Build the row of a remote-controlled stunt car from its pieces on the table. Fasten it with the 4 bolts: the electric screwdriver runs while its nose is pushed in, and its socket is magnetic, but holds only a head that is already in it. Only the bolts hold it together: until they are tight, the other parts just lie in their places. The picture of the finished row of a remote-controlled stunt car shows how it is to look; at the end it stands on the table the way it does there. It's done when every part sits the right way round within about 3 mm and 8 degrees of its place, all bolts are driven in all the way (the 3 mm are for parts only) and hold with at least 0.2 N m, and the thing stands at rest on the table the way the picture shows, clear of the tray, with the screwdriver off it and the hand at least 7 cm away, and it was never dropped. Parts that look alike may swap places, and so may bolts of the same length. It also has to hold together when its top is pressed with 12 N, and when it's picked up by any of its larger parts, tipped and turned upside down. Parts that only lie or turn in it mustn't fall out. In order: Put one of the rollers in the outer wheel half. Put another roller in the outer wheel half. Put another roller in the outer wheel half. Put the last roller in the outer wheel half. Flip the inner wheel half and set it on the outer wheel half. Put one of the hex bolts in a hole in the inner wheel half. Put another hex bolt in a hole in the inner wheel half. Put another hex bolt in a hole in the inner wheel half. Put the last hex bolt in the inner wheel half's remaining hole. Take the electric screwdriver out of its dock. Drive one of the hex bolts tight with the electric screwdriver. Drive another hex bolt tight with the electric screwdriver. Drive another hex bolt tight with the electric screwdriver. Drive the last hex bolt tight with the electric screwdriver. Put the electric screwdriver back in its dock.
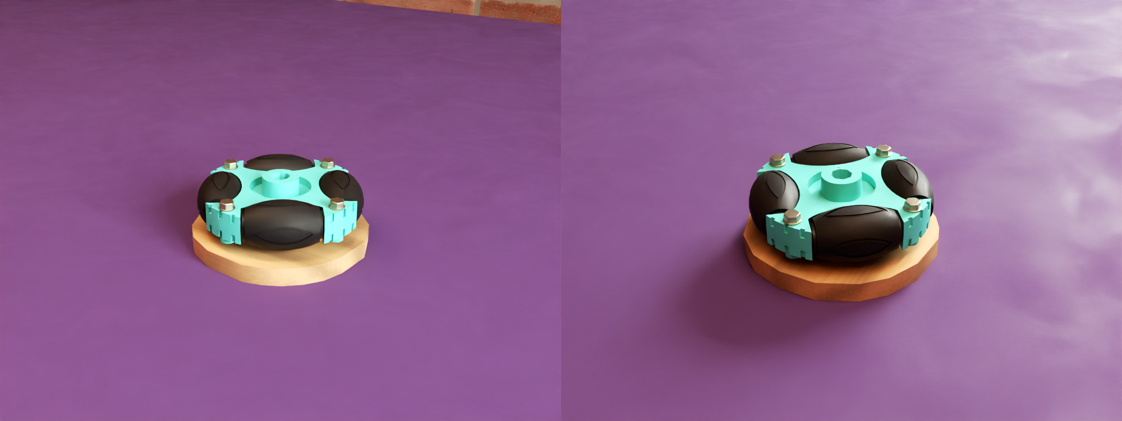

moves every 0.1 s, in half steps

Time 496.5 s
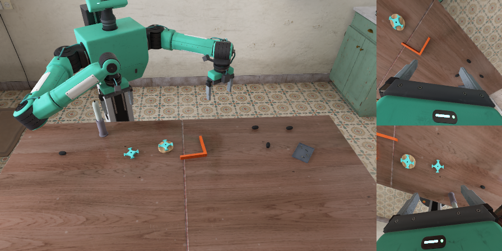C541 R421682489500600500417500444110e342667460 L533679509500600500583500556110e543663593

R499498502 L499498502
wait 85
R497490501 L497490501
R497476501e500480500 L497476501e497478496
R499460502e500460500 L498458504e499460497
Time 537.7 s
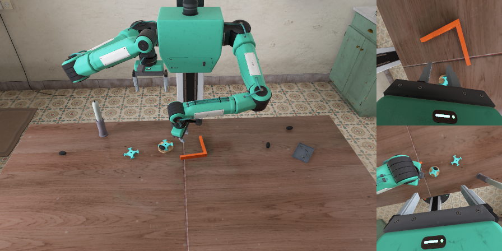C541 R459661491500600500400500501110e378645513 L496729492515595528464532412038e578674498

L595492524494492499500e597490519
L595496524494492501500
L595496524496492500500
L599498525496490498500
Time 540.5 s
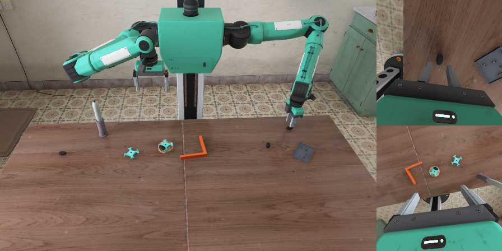C541 R459661492500600500400500501110e378646513 L634739526501600502511502401038e663635600

L507520505494492503500
L500508502498496500500
hold
hold
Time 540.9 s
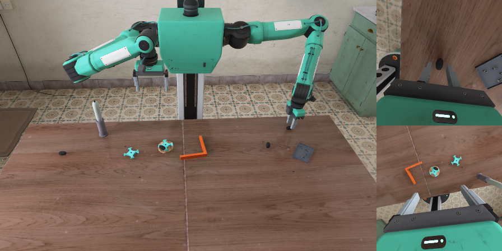C541 R459661491500600500400500501110e378646513 L636741527500600500515500401038e663635600

hold
hold
hold
hold
hold
L498498502
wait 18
L496504500
L496510500
L496514500
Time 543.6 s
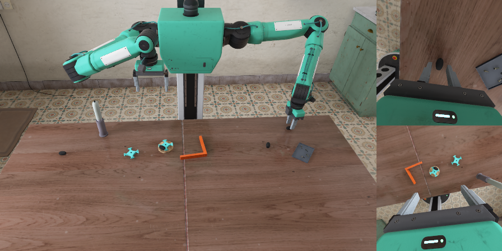C541 R459661491500600500400500501110e378646513 L635743526500600500515500401038e663636599

L498514500
L500514502
L500512502
L500508502
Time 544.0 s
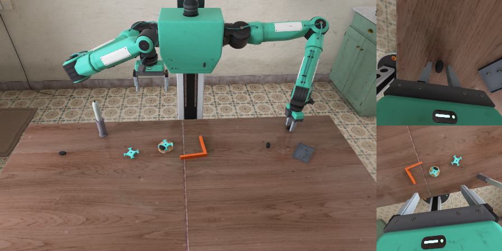C541 R459661491500600500400500501110e378646513 L635746526500600500515500401038e663637597

hold
hold
L498498502500500500472
hold
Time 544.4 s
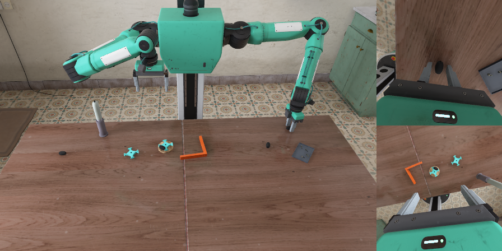C541 R459661491500600500400500501110e378646513 L636747526500600500515500401034e663637597

hold
hold
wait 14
L498496502
L498484500
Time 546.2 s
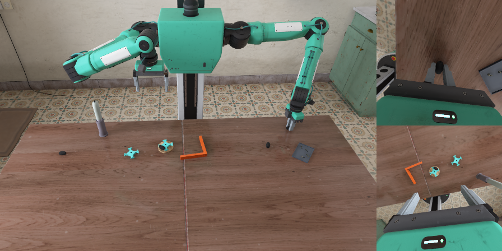C541 R459661491500600500400500501110e378646513 L636746526500600500515500401020e663637597

L494470501500498500500
L482462500502492504500
L467460496505484508500
L442462488507482507500
